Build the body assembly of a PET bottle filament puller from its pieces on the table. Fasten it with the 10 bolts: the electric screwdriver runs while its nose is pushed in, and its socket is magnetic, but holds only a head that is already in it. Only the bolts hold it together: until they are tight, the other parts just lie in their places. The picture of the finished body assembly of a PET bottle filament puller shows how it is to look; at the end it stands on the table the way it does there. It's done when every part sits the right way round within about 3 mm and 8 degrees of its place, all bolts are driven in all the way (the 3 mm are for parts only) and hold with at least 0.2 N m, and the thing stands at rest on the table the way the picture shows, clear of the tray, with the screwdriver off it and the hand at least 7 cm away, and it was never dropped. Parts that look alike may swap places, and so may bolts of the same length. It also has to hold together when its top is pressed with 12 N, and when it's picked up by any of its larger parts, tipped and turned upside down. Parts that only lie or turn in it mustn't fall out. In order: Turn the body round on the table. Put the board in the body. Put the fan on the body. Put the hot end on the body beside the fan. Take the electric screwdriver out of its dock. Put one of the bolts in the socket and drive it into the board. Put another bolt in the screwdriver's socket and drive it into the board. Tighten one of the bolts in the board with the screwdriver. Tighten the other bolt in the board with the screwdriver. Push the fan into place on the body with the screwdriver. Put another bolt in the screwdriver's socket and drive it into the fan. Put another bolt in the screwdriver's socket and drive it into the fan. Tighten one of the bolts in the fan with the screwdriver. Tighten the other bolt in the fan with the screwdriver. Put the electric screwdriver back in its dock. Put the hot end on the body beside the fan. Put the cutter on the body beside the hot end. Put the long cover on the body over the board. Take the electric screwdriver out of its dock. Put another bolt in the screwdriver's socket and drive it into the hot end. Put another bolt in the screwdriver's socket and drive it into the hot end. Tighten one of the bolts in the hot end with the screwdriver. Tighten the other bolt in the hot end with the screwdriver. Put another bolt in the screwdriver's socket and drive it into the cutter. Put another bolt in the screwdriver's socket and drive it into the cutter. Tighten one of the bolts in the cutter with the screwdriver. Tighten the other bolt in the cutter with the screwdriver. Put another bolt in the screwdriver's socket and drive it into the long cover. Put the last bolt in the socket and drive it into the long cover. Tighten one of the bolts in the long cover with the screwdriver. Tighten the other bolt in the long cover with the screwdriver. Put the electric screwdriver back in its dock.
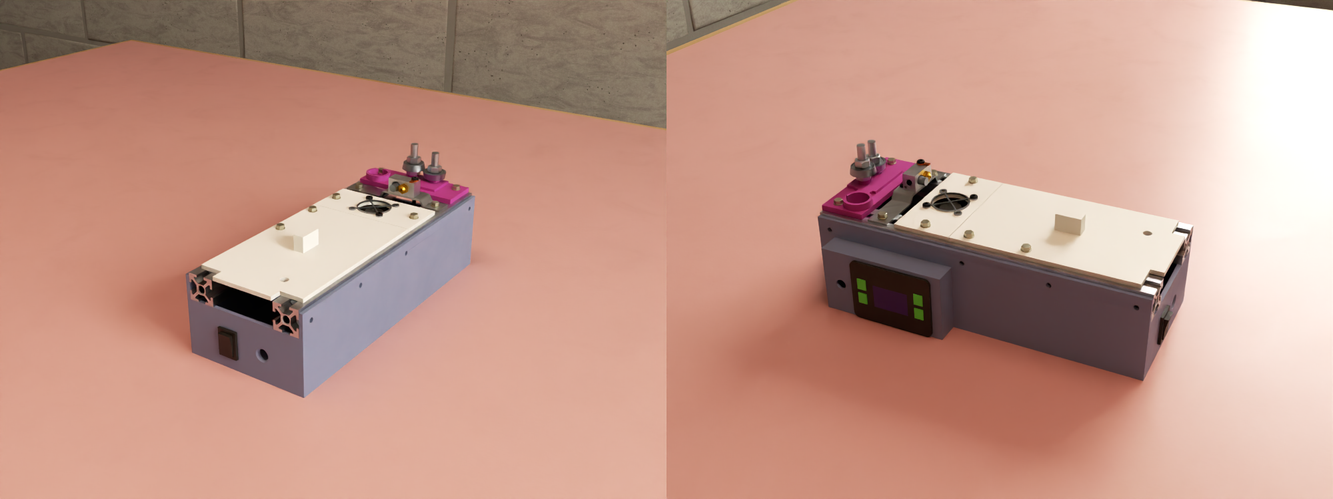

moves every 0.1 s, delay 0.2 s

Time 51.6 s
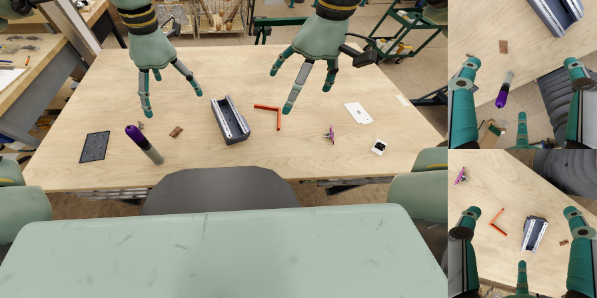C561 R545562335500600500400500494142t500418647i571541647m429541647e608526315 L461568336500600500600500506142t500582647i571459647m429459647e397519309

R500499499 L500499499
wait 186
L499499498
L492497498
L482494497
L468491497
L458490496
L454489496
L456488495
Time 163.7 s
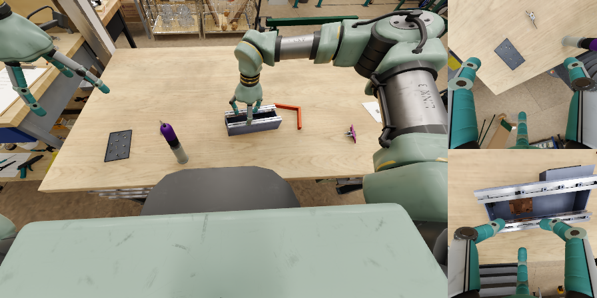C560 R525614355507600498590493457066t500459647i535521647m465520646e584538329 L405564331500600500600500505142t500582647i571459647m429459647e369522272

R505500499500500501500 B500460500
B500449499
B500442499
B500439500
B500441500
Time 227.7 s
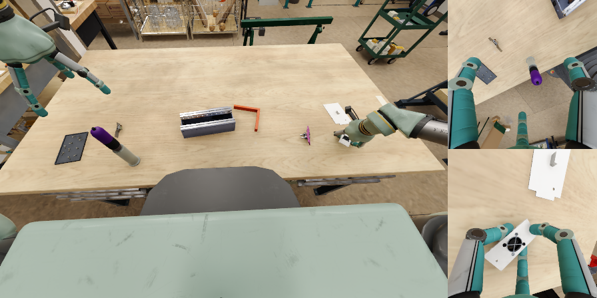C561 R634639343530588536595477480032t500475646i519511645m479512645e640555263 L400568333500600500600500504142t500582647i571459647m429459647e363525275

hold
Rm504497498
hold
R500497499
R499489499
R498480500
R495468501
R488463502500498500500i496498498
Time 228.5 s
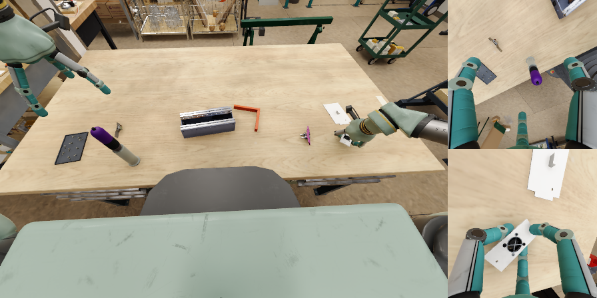C561 R633637343530588536595477480031t500475646i519511645m480512645e640555263 L400568333500600500600500504142t500582647i571459647m429459647e363525275

R471469504500495501500
R453480506500492501500
R442488508500490501500
R440491509500490501500m504497498e490494534
R440493510500489501500
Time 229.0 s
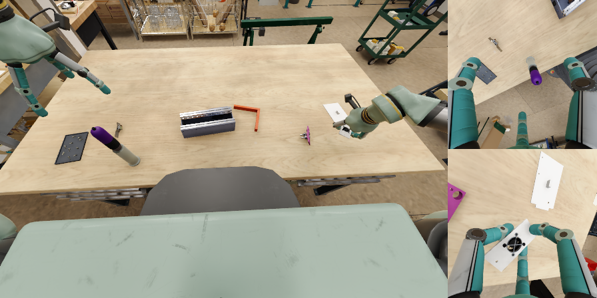C561 R619624346525589539597478488031t500475646i519511645m480512645e639552266 L400568333500600500600500504142t500582647i571459647m429459647e363525275

R439493510500489501500
R439495508500489500500
R439495507500489500500
R440495508501490501500e476495543
R441495509501490501500 Le502502502
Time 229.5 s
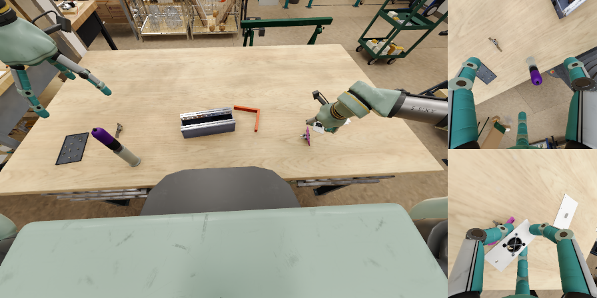C561 R591623351518589543597478505031t500475646i519511645m480512644e633552283 L400569333500600500600500504142t500582647i571459647m429459647e363526275

R440495510501489501500e470495544
R440496508501489500500
R439492509501489500500m504496499
R440495508501489500500
R440496508502490501500
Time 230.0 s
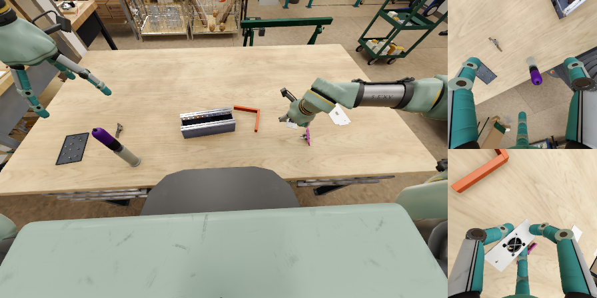C561 R566621355511588546596478519031t500475646i519511645m480512644e623550298 L400569333500600500600500504142t500582647i571459647m429459647e363526275

R439496508502490501500i497498499
R438496508502489500500
R439497509502489500500
R440497509503489500500m504497498
R441498508503490500500
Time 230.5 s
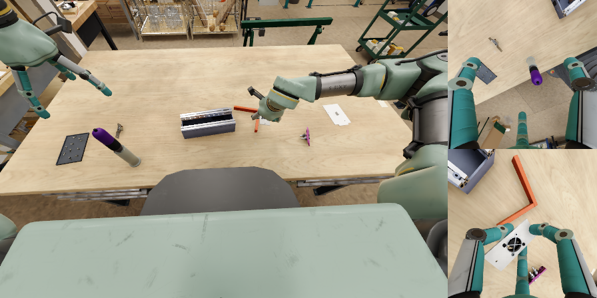C561 R538621360503587549591478534031t500475646i519511645m479512645e605550316 L400570333500600500600500504142t500582647i571459647m429459647e363526274

R441499508503490500500
R440500508503490500500
R439500509504489500500
R441500509504490500500
R447500508503491500500
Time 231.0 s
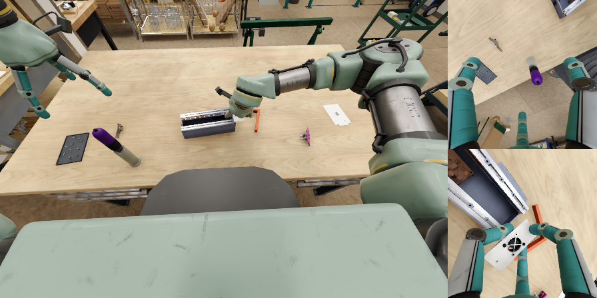C561 R510621365496585553585475547031t500475646i519511645m480512645e583551327 L400570332500600500600500504142t500582647i571459647m429459647e364526274

R456502507502492500500
R473507504502495500500
R488510501
R498508499501499500500
hold
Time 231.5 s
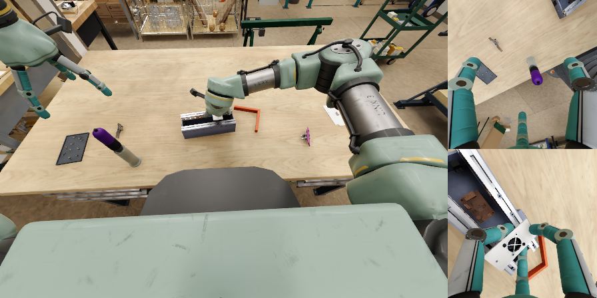C561 R490623368490583555578473556031t500475646i519511645m480512645e564554332 L401570332500600500600500504142t500582647i571459647m429459647e364526274

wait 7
Rm504496498
hold
hold
hold
hold
hold
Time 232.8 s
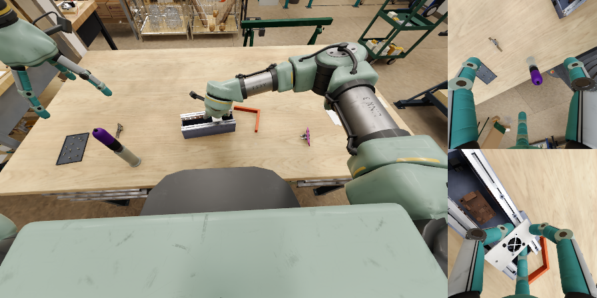C561 R489624368490583555578472556031t500475646i519511645m479512645e563555332 L401570332500600500600500504142t500582647i571459647m429459647e364526274

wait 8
Rm503496498
hold
hold
hold
Ri498498499
Rm504497499
hold
Rt500504499
hold
hold
hold
R501499499
R502503499500501498500
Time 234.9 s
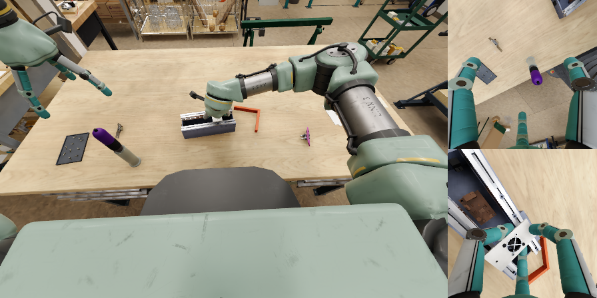C561 R489624368490583555578472556031t500475646i519510645m479512645e563555332 L401570332500600500600500504142t500582647i571459647m429459647e364526274

R502508500499501497500m504496498e490499501
R502511500499501497500
R501511500500501498500e491499501
R501510498
R501507498
R502502499
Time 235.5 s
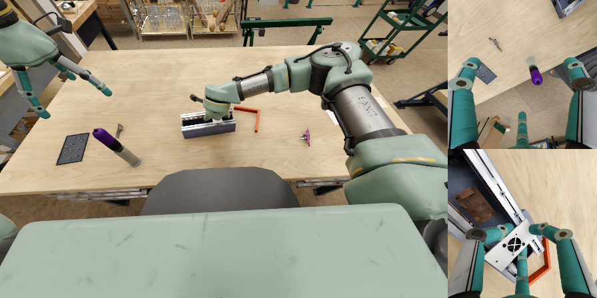C561 R490628368493584555578470555031t500475646i519510645m479512645e560555332 L401570332500600500600500504142t500582647i571459647m429459647e364526274

Rt500504499i495498499m504498499
hold
Ri497499499
Ri498499500m502498500
hold
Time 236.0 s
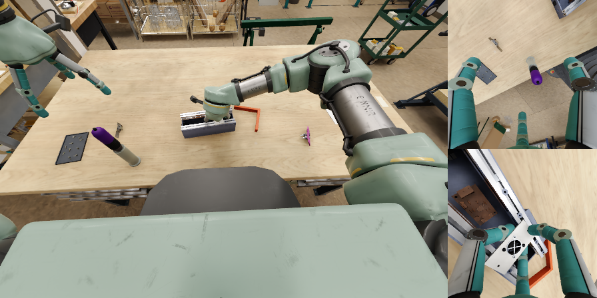C561 R490629369493583555578470555025t500478645i517509644m482511644e559554332 L401569333500600500600500504142t500582647i571459647m429459647e364526275

hold
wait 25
R501499499
R501496499
R501493499
R501490499t500503500i496499499m503497499
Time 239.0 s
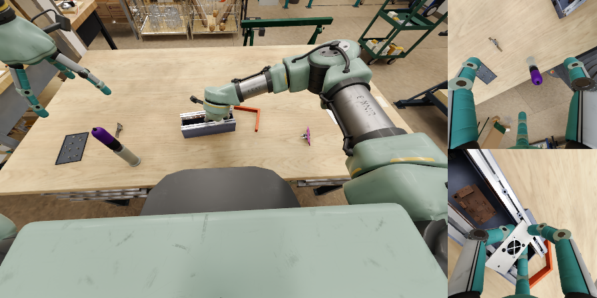C561 R490629368494583555578470555025t500479645i517509644m482511645e559554332 L401569333500600500600500504142t500582647i571459647m429459647e364526275

R501491499t500504500i496498499m504497499
Rt500503500i497499499
Ri499500500m502499500
Ri501501501m500500501
Rt500500501m499500501
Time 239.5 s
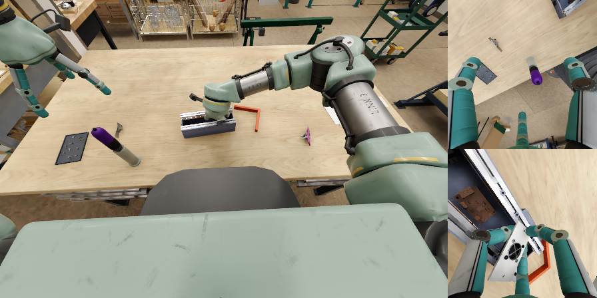C561 R490626368493583555578470555019t500481645i513507644m485509644e560552332 L401569332500600500600500504142t500582647i571459647m429459647e364526274

Rt500499501i502501502m499500501
hold
hold
hold
Rt500497500i504502500m498502500
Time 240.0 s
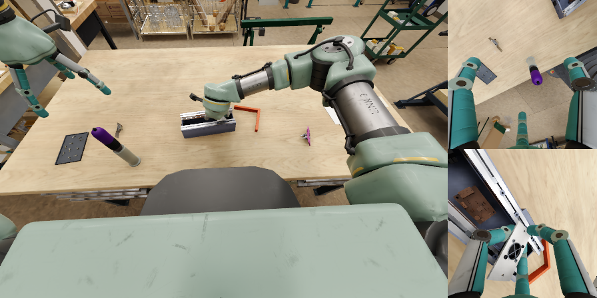C561 R490626368494583555578470555022t500481646i515509646m483510646e560552332 L401569332500600500600500504142t500582647i571459647m429459647e364526274

hold
Rt500497500
Rm499501500
hold
Rm499500500
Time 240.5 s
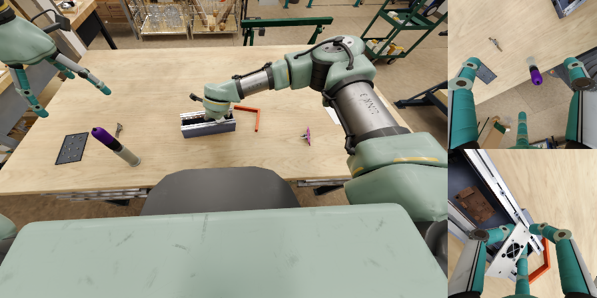C561 R490626368494583555578470555028t500477646i519511646m481511646e560552332 L401569332500600500600500504142t500582647i571459647m429459647e364526274

hold
hold
hold
hold
hold
hold
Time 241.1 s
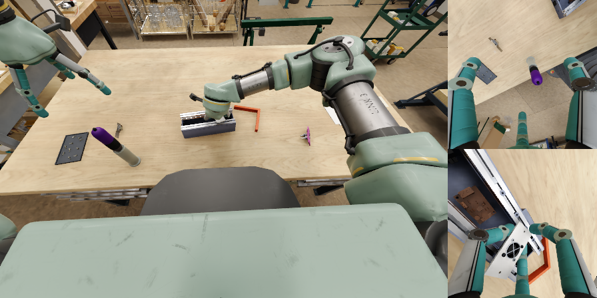C561 R490626368494583555578470555029t500477646i519511646m480511646e560552332 L401569332500600500600500504142t500582647i571459647m429459647e364526274

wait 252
R501497499
R501494499
R501491499
R501489499
R501488499
R501488500
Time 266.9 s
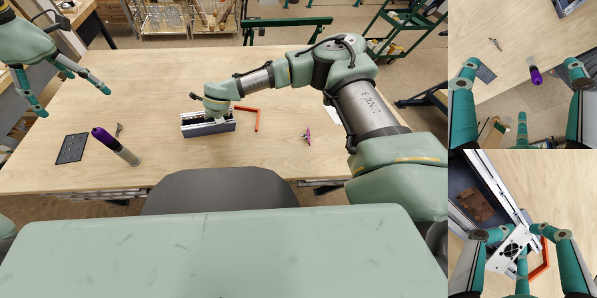C561 R490625368493583555578470555030t500477646i519511646m480511646e560551332 L401569332500600500600500504142t500582647i571459647m429459647e364526274

R501490499
hold
R501496499
hold
hold
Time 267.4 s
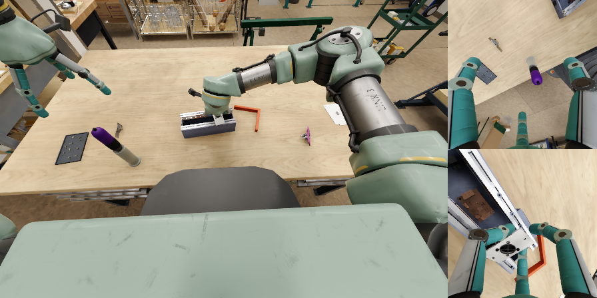C561 R490621368494583555578470555030t500477646i519511646m480512646e560548332 L401569332500600500600500504142t500582647i571459647m429459647e364526274

R501499499
hold
hold
hold
hold
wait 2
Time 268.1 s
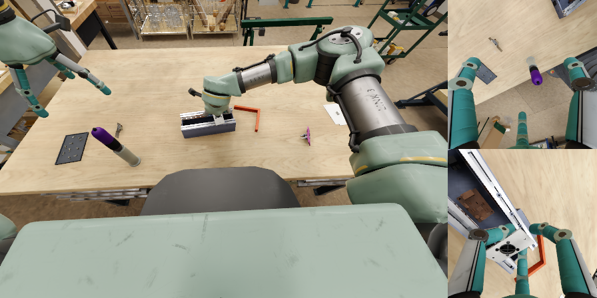C561 R490621368494583555578470555030t500477646i519511646m480512646e560548332 L401569332500600500600500504142t500582647i571459647m429459647e364526274

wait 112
R501500499500501500500i501501500
R501501500500502500500t500499500i502501500m499501500
R501502500500503500500t500498501m498501501
R500502500500504500500t500497501i502501501
R500503500500504500500t500498500
R500503500500504500500i502501501m499501500
R501503499500504500500i501501500
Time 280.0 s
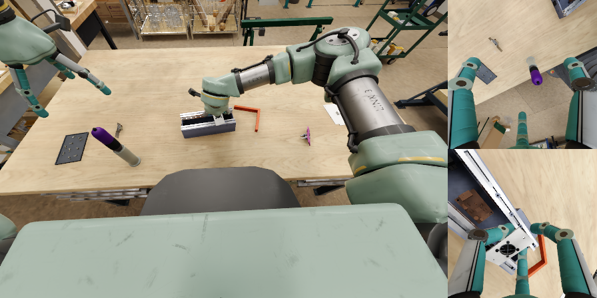C561 R490622369495583555579470553033t500475647i521512646m479512647e559549332 L401569332500600500600500504142t500582647i571459647m429459647e364526274

R501503499500504500500t500499500i501501500m498501500
R501503500500504500500
R501503500500504500500m499500500e493499500
hold
hold
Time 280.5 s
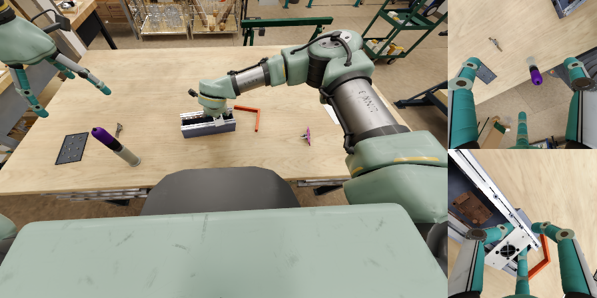C561 R490624369499584555583470548037t500473647i523513647m477514647e557550332 L401569332500600500600500504142t500582647i571459647m429459647e364526274

hold
hold
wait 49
R501499498500499500500
R500500497500497500500t500499500i501500500
R501501495500496500500
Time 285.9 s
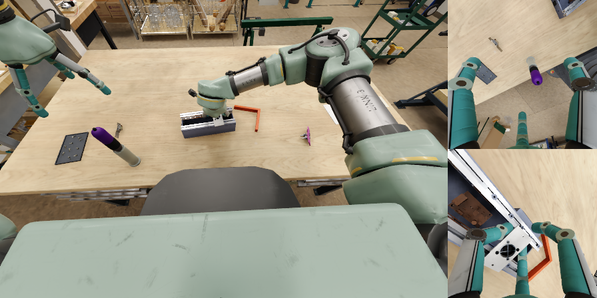C561 R490625369500584555584470546038t500473647i523513647m476513647e555549332 L401569332500600500600500504142t500582647i571459647m429459647e364526274

R501501494501495500500
R502501494501495500500
R502501495500495500500i501501500m499501500
R502501495500496500500
R501500495500496500500
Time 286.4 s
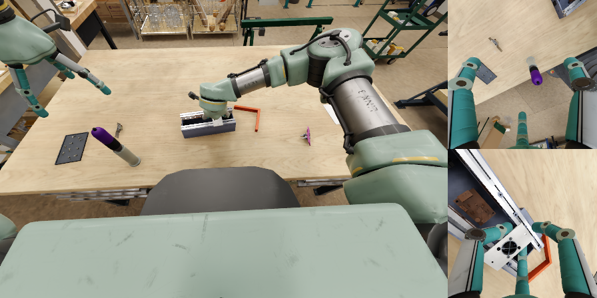C561 R490625367497583555580469551039t500472647i524513647m476513647e557550332 L401569332500600500600500504142t500582647i571459647m429459647e364526274

R501500496500497500500
R501499497
hold
hold
hold
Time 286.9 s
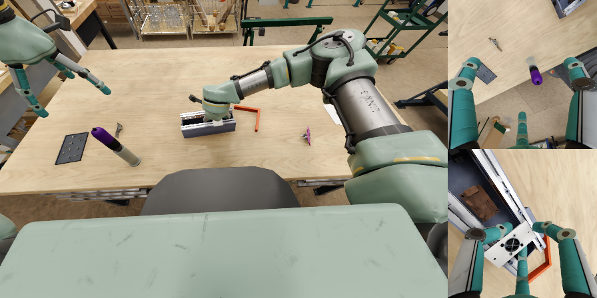C561 R490626366494583555578469555040t500472647i525514647m475514647e558550332 L401569332500600500600500504142t500582647i571459647m429459647e364526274

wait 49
R501499500
R501500501
R500500502
R500500502
R500500502
R500500503
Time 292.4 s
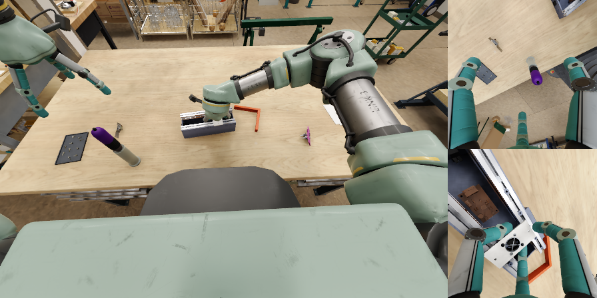C561 R490626367494583555578469555041t500472647i525514647m475514647e558550332 L401569332500600500600500504142t500582647i571459647m429459647e364526274

R500500503
R500500502
R500500501
R501500501
R501499501
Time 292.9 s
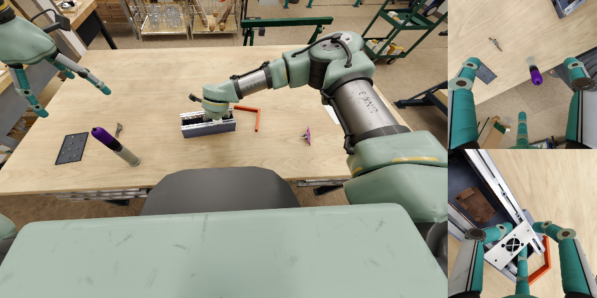C561 R489627368494583555578469555041t500472647i525514647m475514647e558551332 L401569332500600500600500504142t500582647i571459647m429459647e364526274

hold
hold
hold
R501499499
hold
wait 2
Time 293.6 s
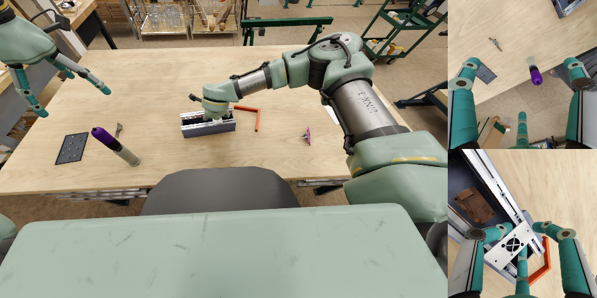C561 R489627369494583555578469555041t500472647i525514647m475514647e558551332 L401569332500600500600500504142t500582647i571459647m429459647e364526274

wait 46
R501499499
R501500499t500497500i502501500m498501500
hold
hold
hold
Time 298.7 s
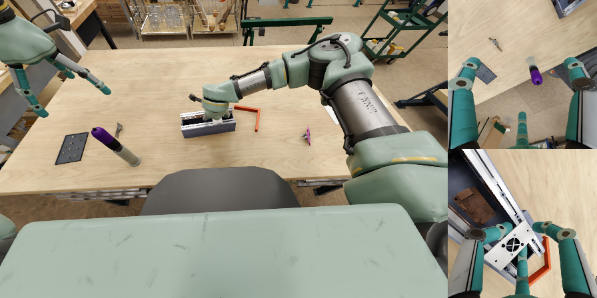C561 R489628369494583555578469555041t500472647i525514647m475515647e558551332 L401569332500600500600500504142t500582647i571459647m429459647e364526274

Rt500496500i504502500m496502500
R501499500
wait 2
Rt500495500i504503499m496502499
hold
Ri503502500
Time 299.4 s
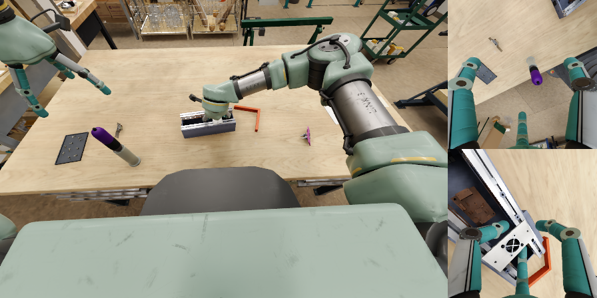C561 R489628369494583555578469555053t500466647i530517647m470517647e558552332 L401569332500600500600500504142t500582647i571459647m429459647e364526274

Rm498501500
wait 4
R500497499
R500491499
R500484499
R501478499
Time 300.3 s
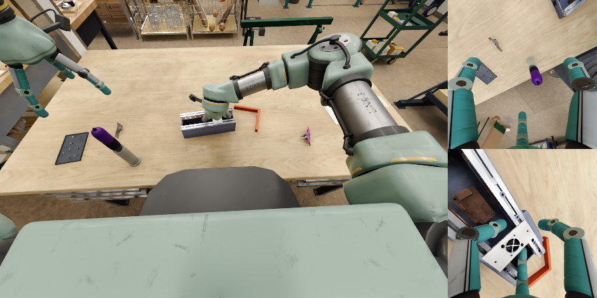C561 R489628369494583555578469555062t500461647i533520647m466519646e558551332 L401569332500600500600500504142t500582647i571459647m429459647e364526274

R501476498
R501476498
R501481498
R501488499
hold
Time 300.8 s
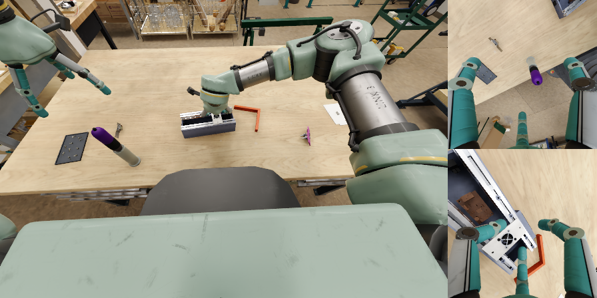C561 R489619369494583555578469555062t500461647i533520647m466519646e558545332 L401569332500600500600500504142t500582647i571459647m429459647e364526274

hold
hold
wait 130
R501493499
R500484498
R501479499
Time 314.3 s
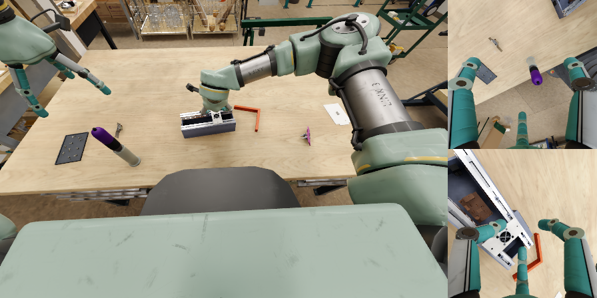C561 R489617369494583555578469555062t500461647i533520647m466519646e559543332 L401569332500600500600500504142t500582647i571459647m429459647e364526274

R501480499
R502486499
hold
hold
hold
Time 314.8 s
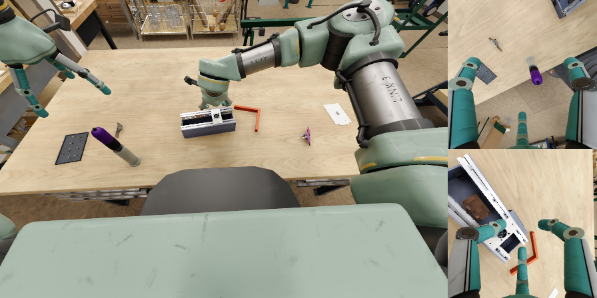C561 R489610369494583555578469555062t500461647i533520647m466519646e559539331 L401569332500600500600500504142t500582647i571459647m429459647e364526274

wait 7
B500501500
B500506500
B500514500
B500523500
B500531500
B500538500
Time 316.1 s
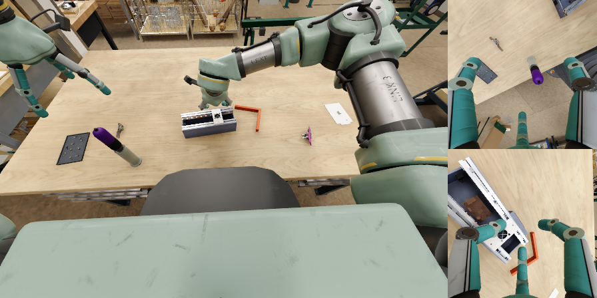C561 R488609369494583555578470555062t500461647i533520647m466519646e557538331 L399568332500600500600500504142t500582647i571459647m429459647e362526274

B501544501
B501550501
B500555500
B500559500
B501562501
